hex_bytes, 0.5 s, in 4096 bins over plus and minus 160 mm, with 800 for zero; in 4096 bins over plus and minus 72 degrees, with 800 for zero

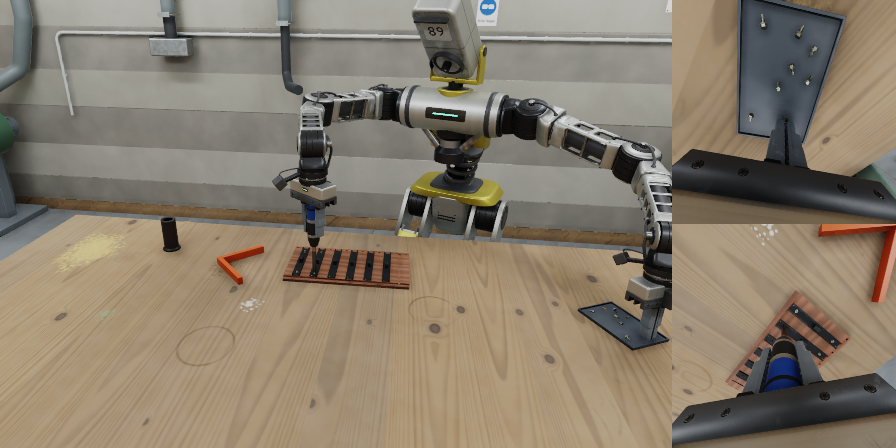R -51 490 1079, 1 100 0, -70 0 71, 32. L 642 607 837, 2 100 -5, 96 -1 27, 2. Base. Camera 623, 0 40 91, 100 -1 0

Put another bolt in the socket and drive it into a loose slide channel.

8017FD80A800800800CDD82E7CA76F80A8167F2FF8800800800
